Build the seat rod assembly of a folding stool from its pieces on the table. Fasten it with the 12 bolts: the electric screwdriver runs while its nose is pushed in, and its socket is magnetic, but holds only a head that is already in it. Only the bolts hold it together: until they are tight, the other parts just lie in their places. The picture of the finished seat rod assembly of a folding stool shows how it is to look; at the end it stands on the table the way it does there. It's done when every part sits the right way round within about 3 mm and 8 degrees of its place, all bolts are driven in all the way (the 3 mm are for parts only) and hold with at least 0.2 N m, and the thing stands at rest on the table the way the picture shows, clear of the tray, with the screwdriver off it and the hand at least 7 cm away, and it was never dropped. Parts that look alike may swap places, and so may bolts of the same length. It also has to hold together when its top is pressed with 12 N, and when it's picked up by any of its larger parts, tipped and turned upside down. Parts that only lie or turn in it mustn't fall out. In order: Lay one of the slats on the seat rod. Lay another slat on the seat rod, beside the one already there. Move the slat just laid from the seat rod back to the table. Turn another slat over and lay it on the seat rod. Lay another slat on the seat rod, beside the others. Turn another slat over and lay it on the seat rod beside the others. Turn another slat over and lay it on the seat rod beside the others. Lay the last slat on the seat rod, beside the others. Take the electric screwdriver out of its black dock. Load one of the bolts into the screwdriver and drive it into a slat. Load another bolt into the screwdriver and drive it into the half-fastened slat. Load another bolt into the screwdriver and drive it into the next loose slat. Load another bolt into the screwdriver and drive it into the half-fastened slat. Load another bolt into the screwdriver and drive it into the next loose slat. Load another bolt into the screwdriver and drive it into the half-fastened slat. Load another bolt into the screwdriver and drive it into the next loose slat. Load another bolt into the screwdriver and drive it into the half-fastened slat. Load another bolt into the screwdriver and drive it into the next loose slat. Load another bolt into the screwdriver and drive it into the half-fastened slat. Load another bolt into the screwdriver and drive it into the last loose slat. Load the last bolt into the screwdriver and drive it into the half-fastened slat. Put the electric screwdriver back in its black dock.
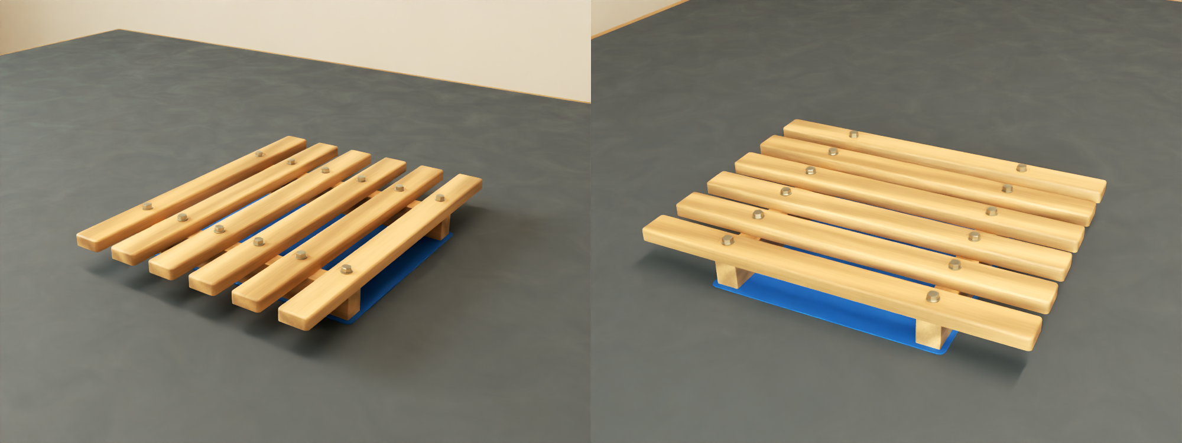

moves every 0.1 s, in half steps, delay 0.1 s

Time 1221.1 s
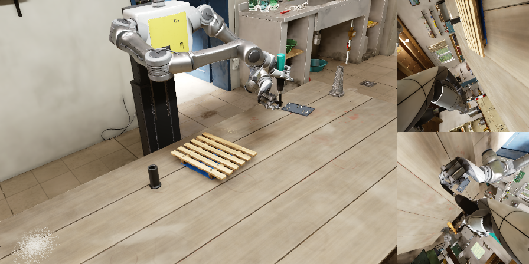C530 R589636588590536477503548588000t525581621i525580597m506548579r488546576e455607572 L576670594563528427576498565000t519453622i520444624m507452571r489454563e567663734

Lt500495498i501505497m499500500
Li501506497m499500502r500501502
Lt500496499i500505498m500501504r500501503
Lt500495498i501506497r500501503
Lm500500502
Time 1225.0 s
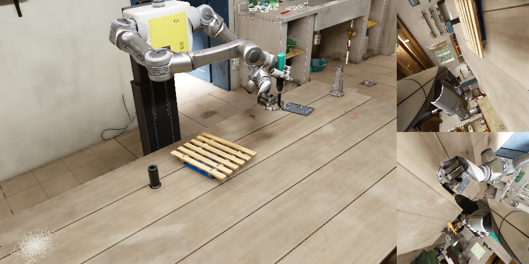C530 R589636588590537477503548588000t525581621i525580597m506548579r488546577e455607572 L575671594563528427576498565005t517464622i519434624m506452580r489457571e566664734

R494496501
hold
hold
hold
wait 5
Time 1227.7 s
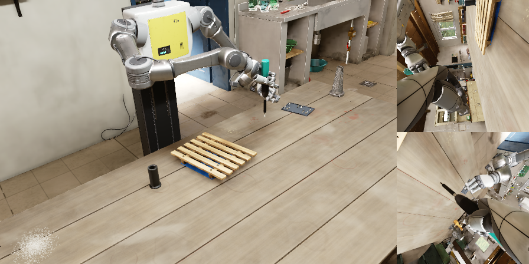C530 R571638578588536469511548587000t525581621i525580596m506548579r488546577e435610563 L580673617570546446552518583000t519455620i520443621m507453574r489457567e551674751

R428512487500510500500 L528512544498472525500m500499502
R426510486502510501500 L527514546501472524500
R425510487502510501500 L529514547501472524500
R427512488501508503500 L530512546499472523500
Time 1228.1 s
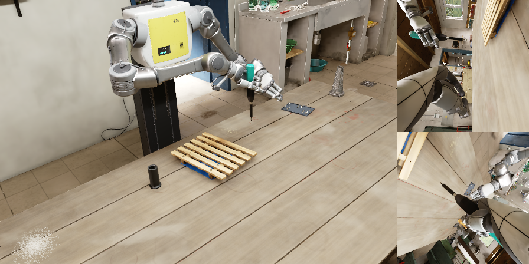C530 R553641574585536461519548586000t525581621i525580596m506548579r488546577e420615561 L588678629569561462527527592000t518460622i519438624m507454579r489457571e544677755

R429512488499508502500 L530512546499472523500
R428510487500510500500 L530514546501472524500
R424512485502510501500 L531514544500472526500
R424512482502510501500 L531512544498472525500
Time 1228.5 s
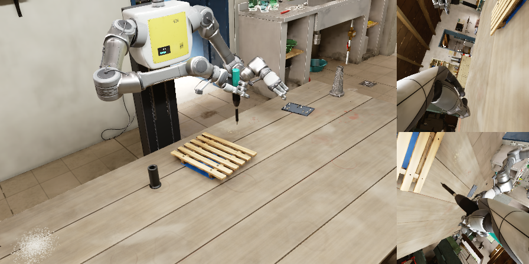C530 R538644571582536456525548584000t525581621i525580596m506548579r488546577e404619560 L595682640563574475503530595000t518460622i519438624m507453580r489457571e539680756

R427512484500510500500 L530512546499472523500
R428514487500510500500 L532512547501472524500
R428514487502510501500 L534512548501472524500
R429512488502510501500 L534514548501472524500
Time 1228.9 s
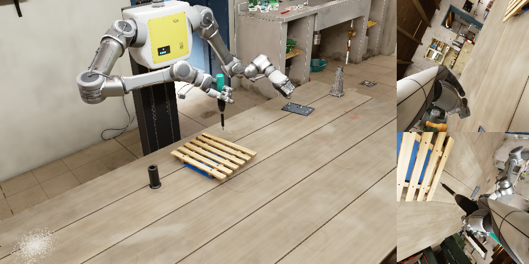C530 R522648567579536450531548582000t525581621i525580596m506548579r488546577e388621562 L602686650551585486477529593000t518460622i519438624m507453580r489457571e537681757

R428512490500510500500 L534514548499472523500
R429512488499510502500 L532512547499474523500
R429512488501510503500 L532512547501474524500
R429514488502510501500 L534514548501474524500
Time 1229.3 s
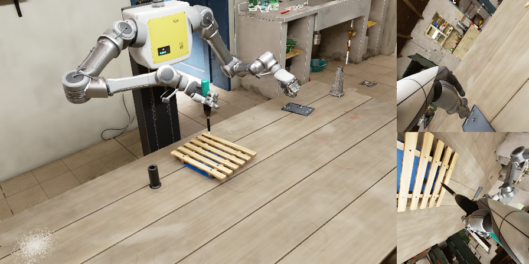C530 R506651564575536444537548580000t525581621i525580596m506548579r488546577e372621566 L609691662536593494454523586000t518460622i519438624m507453580r489457571e536681757

R428516487500510500500 L534516548500472526500
R430520486500508500500 L534516548500472526500
R440524490500508500500 L532516547499474523500
R458530495 L532516547499474523500
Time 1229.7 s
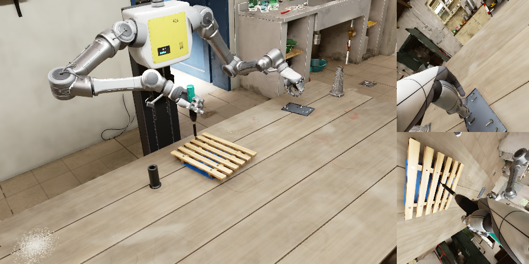C530 R492654561571536440541548577000t525581621i525580596m506548579r488546577e358619572 L615695671520598499437514576000t518460622i519438624m507453580r489457571e538680756

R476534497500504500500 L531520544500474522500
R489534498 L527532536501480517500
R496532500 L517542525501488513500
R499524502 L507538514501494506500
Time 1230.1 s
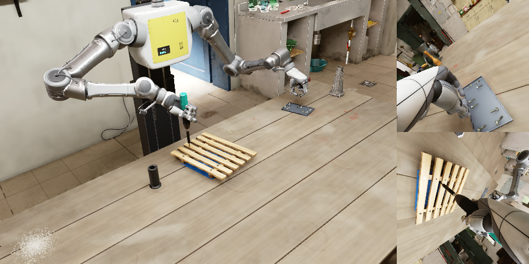C530 R484663559569536437544548576000t525581621i525580596m506548579r488546577e352622577 L621701682501600500421501562000t518460622i519438624m507453580r489457571e540679755

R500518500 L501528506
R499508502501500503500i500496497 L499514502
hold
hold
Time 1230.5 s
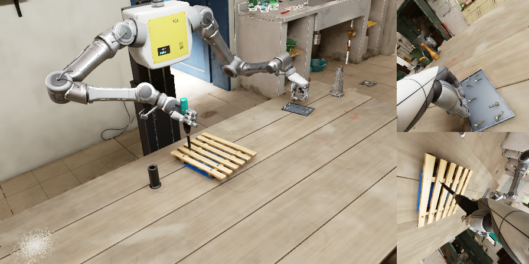C530 R484667559569536437544548576000t525581621i525580596m506548579r488546577e352625578 L622708683499600501420498559000t518460622i519438624m507453580r489457571e539680755

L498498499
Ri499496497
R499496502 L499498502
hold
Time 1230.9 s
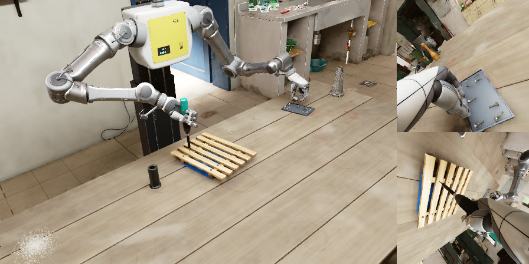C530 R484667559569536437544548576000t525582621i525580595m506549579r488546577e353625577 L622708683499600501420498560000t518460622i519438624m507453580r489457571e539680754

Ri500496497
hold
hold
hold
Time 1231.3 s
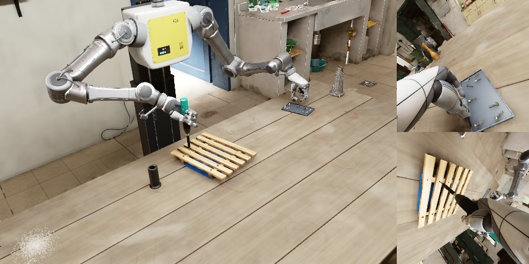C530 R484667559569536437544548576000t525582620i525579594m506549579r488546577e353625577 L622708683499600501420498560000t518460622i519438624m507453580r489457571e539680754

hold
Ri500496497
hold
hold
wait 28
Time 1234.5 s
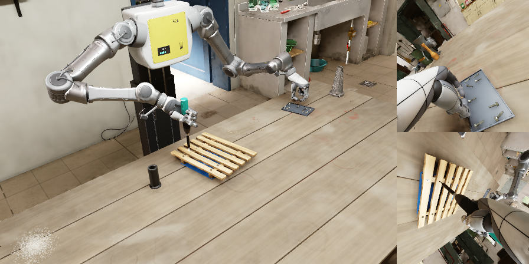C530 R484667559569536437544548576000t525582620i525578593m506549579r488546577e353625577 L622708683499600501420498560000t518460622i519438624m507453580r489457571e539680754

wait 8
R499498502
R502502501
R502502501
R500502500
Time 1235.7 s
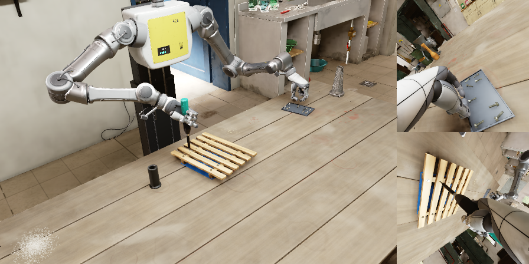C530 R485667559569536437544548576000t525582620i525578593m506549579r488546577e353625577 L622708683499600501420498560000t518460622i519438624m507453580r489457571e539680754

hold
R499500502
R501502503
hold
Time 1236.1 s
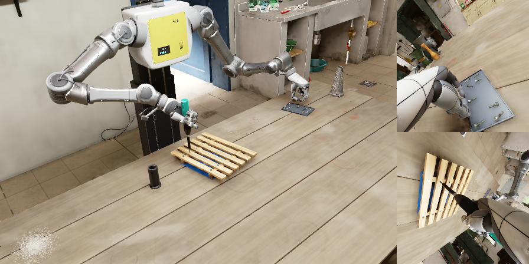C530 R485668558569536437544548576000t525582620i525578593m506549579r488546577e353626577 L622708683499600501420498560000t518460622i519438624m507453580r489457571e539680754

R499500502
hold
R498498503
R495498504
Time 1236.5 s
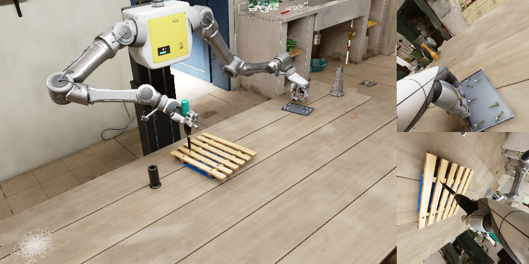C530 R485669558569536437544548576000t525582620i525578593m506549579r488546577e353626577 L622708683499600501420498560000t518460622i519438624m507453580r489457571e539680754

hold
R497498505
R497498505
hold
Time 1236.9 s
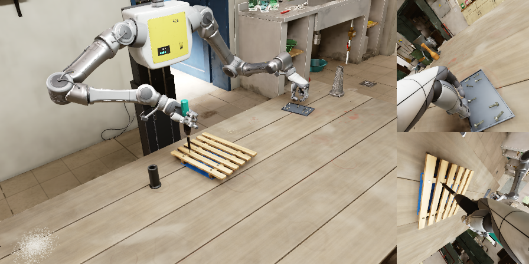C530 R485669559569536437544548576000t525582620i525578593m506549579r488546577e353627578 L622708683499600501420498560000t518460622i519438624m507453580r489457571e539680754

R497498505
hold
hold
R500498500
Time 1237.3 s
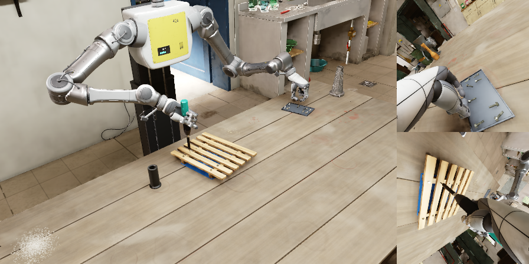C530 R484669559569536437544548576000t525582620i525578593m506549579r488546577e353627578 L622708683499600501420498560000t518460622i519438624m507453580r489457571e539680754

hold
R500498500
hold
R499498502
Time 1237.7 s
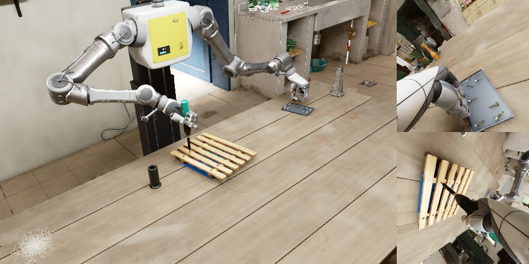C530 R485669559569536437544548576000t525582620i525578593m506549579r488546577e353627578 L622708683499600501420498560000t518460622i519438624m507453580r489457571e539680754

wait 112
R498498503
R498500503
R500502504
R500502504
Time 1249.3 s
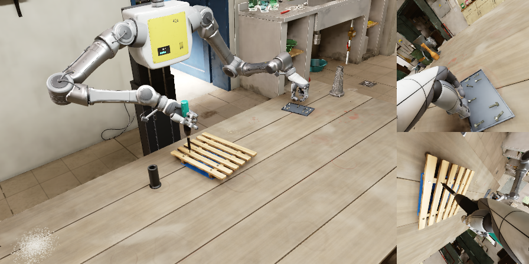C530 R485670559569536437544548576000t525582620i525578593m506549579r488546577e353627578 L622708683499600501420498560000t518460622i519438624m507453580r489457571e539680754

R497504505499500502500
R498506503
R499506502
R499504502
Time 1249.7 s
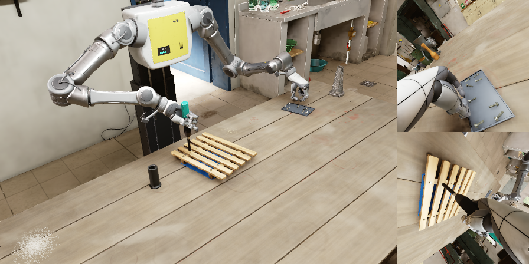C530 R485672559569535437544549575000t525582620i525578593m506549579r488546577e353629579 L622708683499600501420498560000t518460622i519438624m507453580r489457571e539680754

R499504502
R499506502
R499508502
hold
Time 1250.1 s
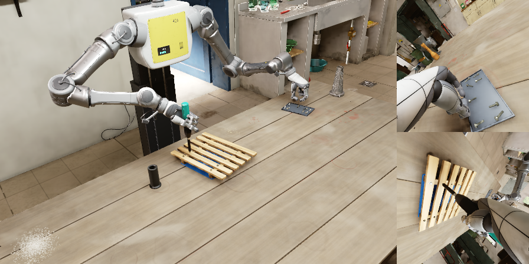C530 R485672559569536437544549575000t525582620i525578593m506548579r488546577e353629578 L622708683499600501420498560000t518460622i519438624m507453580r489457571e539680754

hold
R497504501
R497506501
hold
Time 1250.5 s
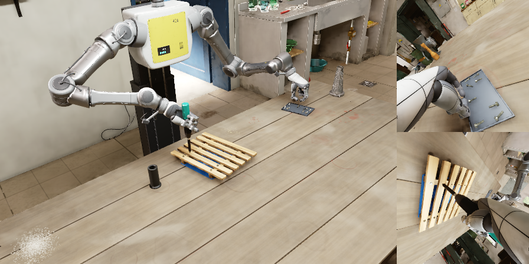C530 R485673559569536437544548576000t525582621i525578593m506548579r488546577e354629578 L622708683499600501420498560000t518460622i519438624m507453580r489457571e539680754

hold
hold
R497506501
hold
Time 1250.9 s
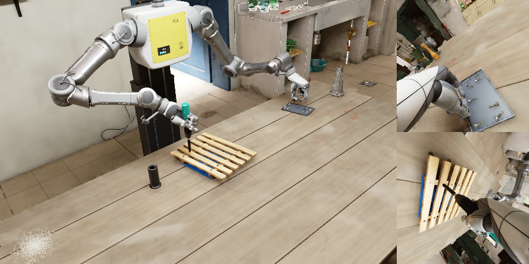C530 R485673559569536437544548576000t525582621i525578593m506548579r488546577e354629578 L622708683499600501420498560000t518460622i519438624m507453580r489457571e539680754

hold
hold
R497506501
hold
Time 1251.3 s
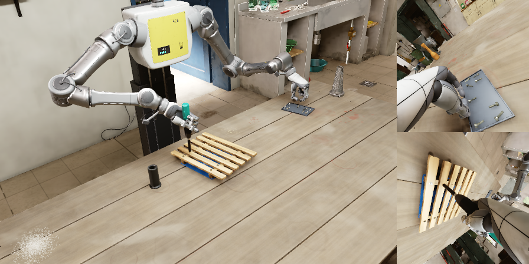C530 R485673559569536437544548576000t525582621i525578593m506548579r488546577e354629578 L622708683499600501420498560000t518460622i519438624m507453580r489457571e539680754

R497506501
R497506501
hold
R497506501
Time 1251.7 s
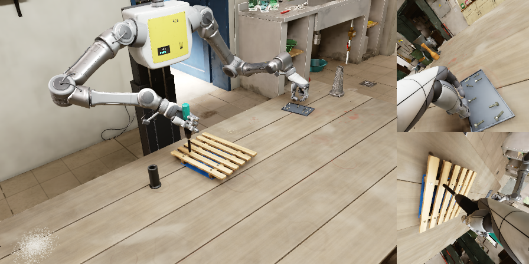C530 R485674559569536437544548576000t525582621i525578593m506548579r488546577e354629578 L622708683499600501420498560000t518460622i519438624m507453580r489457571e539680754

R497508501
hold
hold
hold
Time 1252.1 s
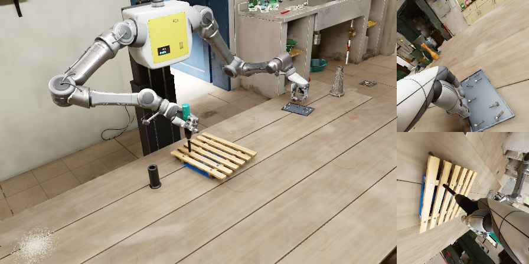C530 R485674559569537437544548576000t525582621i525578593m506548579r488546577e354630578 L622708683499600501420498560000t518460622i519438624m507453580r489457571e539680754

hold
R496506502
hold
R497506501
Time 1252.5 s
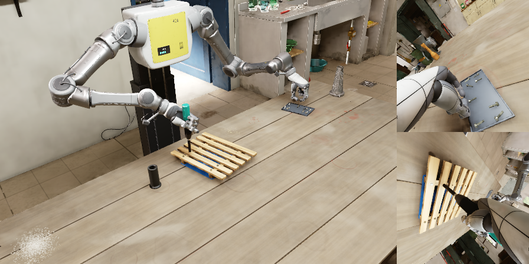C530 R485674559569537437544548576000t525582621i525578593m506548579r488546577e354630578 L622708683499600501420498560000t518460622i519438624m507453580r489457571e539680754

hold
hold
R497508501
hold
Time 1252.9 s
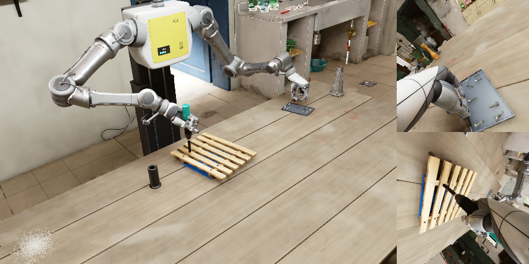C530 R485674559569536437544548576000t525582621i525578593m506548579r488546577e354630578 L622708683499600501420498560000t518460622i519438624m507453580r489457571e539680754

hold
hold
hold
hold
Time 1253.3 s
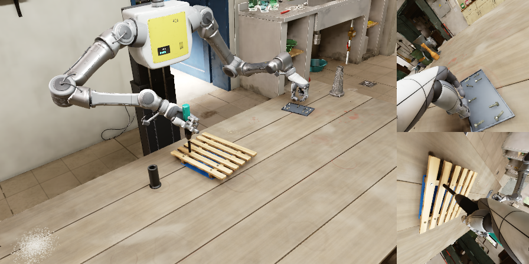C530 R485674559569537437544548576000t525582621i525578593m506548579r488546577e354630578 L622708683499600501420498560000t518460622i519438624m507453580r489457571e539680754

L497506498
L492518490500504500500
L490524489500506500500
R497506501 L493524493
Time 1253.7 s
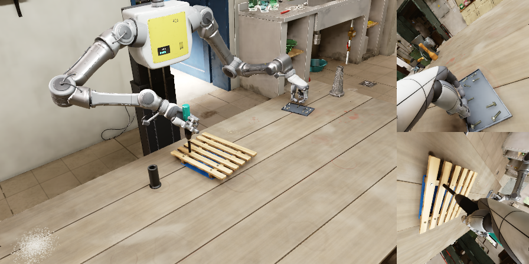C530 R485675559569537437544548576000t525582621i525578593m506548579r488546577e354630578 L621710682499600501421498561000t518460622i519438624m507453580r489457571e538681754

L495518497
L498512499
L499508502
L499508502
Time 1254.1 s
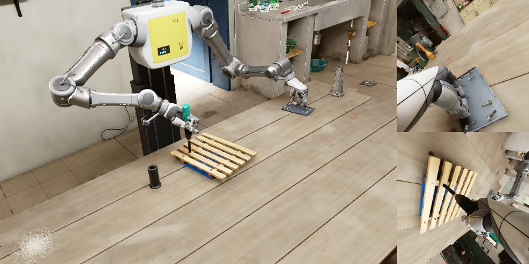C530 R485675559569537437543548576000t525582621i525578593m506549579r488546577e354630578 L621714681499600501421498562000t518460622i519438624m507453580r489457571e537682753

L499506502
L499504502
L499502502
hold
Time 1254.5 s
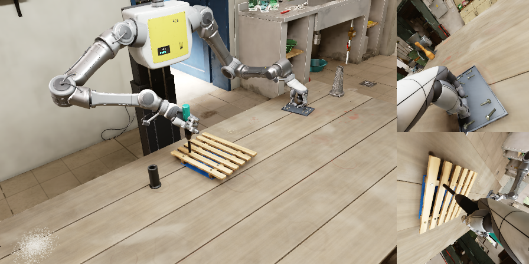C530 R485675559569536437544548576000t525582621i525578593m506548579r488546577e354630578 L621716681499600501421498562000t518460622i519438624m507453580r489457571e536682753

Lt500499500i499501500
Li500502500
Lt500496499i500505498m500500498r500500498
R496500502 Lt500493498i501508497m500500496r500500497
R496494502498498499500 Lt501491497i502508496r500500497
R495492504498496499500 Lt500494498i501505498m500500497r500500497
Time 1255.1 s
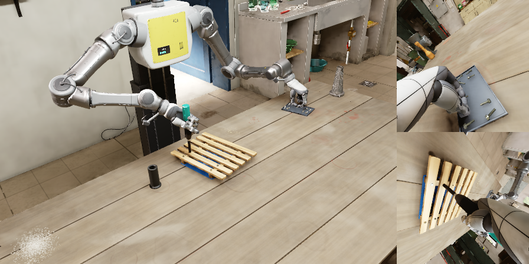C530 R485674559569536437544548576000t525582621i525578593m506548579r488546577e354630578 L621716681499600501421498562000t518457621i520442622m507453578r489457569e536682753

R497494505500494500500 Lt500497500i500502500m500500497r500500497
R499492502 Lm500500497r500500497
R499490502 Lt500498499m500499498r500499498
R500490504 L499496502t500495498i501504498
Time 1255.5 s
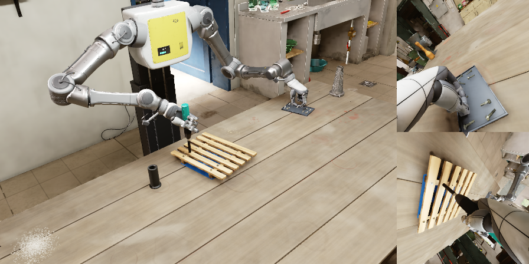C530 R485674559571536439542549577000t525582620i525578593m506549579r488546577e354628578 L621716681499600501421498562000t519456622i520443622m507453574r489456566e536682753

R498492506 L499492502t500494498i501505498m500499499r500499499
R497494505 L500484500t500494498i501506498m500500498r500499499
R494494501 L500476500t500493497i501507497m500500498r500499498
R497492501 L500470500t500492497i501508496m500500498r500499498
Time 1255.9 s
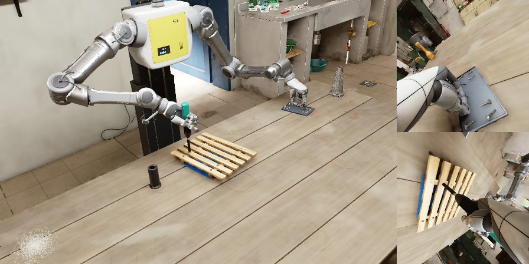C530 R485672559571536439542549577000t525582620i525578593m506549579r488546577e353627577 L621714681499600501421498562000t519456622i520443623m507452572r489455564e537682753

R501492503 L500468500t501490496i502508496m500499498r500499498
R501494503 L502478501t501490496m500499498r500499498
Lt501490496
Lt501491496m500500499
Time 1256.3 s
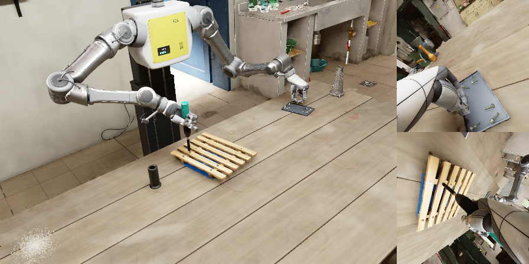C530 R485671559571536439541549577000t525582620i525578593m506549579r488546577e353626577 L621709681499600501421498562000t519456622i521444623m507452569r489454562e539681754

Lt501491496r500500499
Lt501491496m500500499
Lt501491496
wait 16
Lt503490496
hold
Lt503490495
Lt503491495
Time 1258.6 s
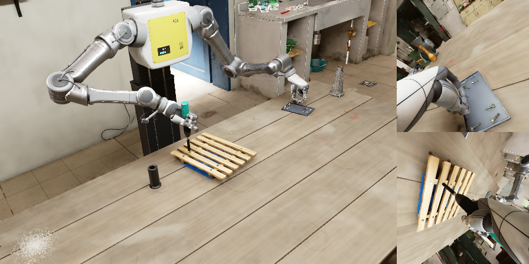C530 R485671559571536439541549577000t525582620i525578593m506549579r488546577e353626577 L621708681499600501421498562000t519455623i521443623m507451568r489454560e539681754

Lt503491495
Lt503491495
Lt503490495
Lt503490496
Lt503490496i500508496
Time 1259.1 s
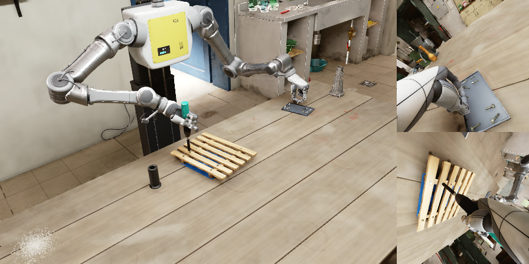C530 R485671559571536439541549577000t525582620i525578593m506549579r488546577e353626577 L621708681499600501421498562000t519456622i521444623m507451568r489454560e539681754

Lt504490495
Lt503490495
Lt504490495
Lt504490495
